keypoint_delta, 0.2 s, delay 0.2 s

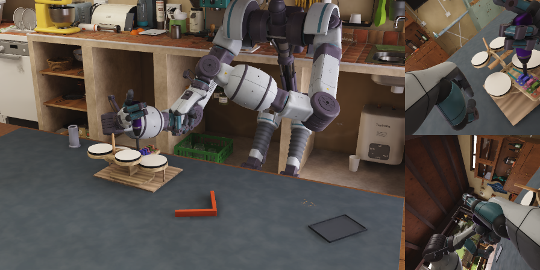R -175 527 1637, 93 -36 -7, -14 -17 -97, 0, tips 90 115 98, 31 47 96, 7 39 77. L -68 612 1554, 0 100 0, 62 0 79, 0, tips 24 -44 134, 27 -72 135, 9 -54 93. Base. Camera 1547, 0 37 93, 100 0 0

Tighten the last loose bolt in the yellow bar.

R499505500499497499499498499t494503501i500500494m501503495 L499500500t500500499i500501500m500500500 B500500500
